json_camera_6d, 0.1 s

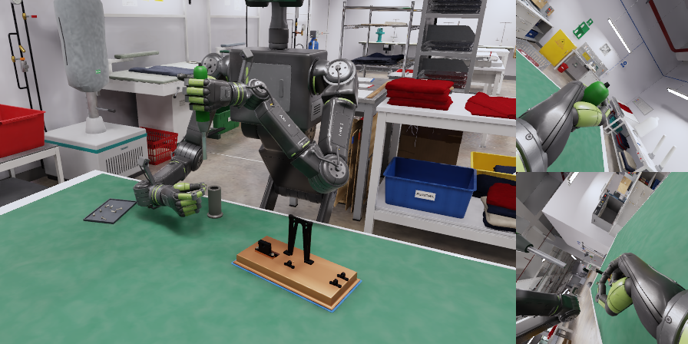R -132 44 1076, 98 -21 -3, 5 36 -93, 0, tips 17 39 106, 19 52 108, 6 43 71, -10 40 63, -21 40 57. L -199 -208 977, -100 -6 -6, -5 -24 97, 0, tips 35 -63 103, 20 -36 71, 5 -35 70, -9 -30 66, -21 -29 64. Base. Camera 562, 1 -93 -36
{"right": {"position": [-0.132, 0.044, 1.076], "rotation": [-0.210, -0.908, -0.362, 0.046, 0.360, -0.932], "gripper": 0.000, "thumb": [0.017, 0.039, 0.106], "index": [0.019, 0.052, 0.108], "middle": [0.006, 0.043, 0.071], "ring": [-0.010, 0.040, 0.063], "little": [-0.021, 0.040, 0.057]}, "left": {"position": [-0.199, -0.208, 0.977], "rotation": [0.068, -0.970, -0.232, -0.045, -0.236, 0.971], "gripper": 0.000, "thumb": [0.035, -0.063, 0.103], "index": [0.020, -0.036, 0.071], "middle": [0.005, -0.035, 0.070], "ring": [-0.009, -0.030, 0.066], "little": [-0.021, -0.029, 0.064]}, "base": [0.000, 0.000, 0.000]}

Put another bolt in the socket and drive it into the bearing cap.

{"right": {"position": [-0.132, 0.044, 1.075], "rotation": [-0.210, -0.908, -0.362, 0.046, 0.361, -0.932], "gripper": 0.000, "thumb": [0.017, 0.039, 0.106], "index": [0.019, 0.050, 0.106], "middle": [0.006, 0.044, 0.071], "ring": [-0.010, 0.040, 0.064], "little": [-0.021, 0.040, 0.057]}, "left": {"position": [-0.199, -0.208, 0.978], "rotation": [0.060, -0.971, -0.232, -0.044, -0.235, 0.971], "gripper": 0.000, "thumb": [0.034, -0.066, 0.101], "index": [0.021, -0.044, 0.056], "middle": [0.005, -0.045, 0.055], "ring": [-0.011, -0.043, 0.054], "little": [-0.020, -0.039, 0.047]}, "base": [0.000, 0.000, 0.000]}
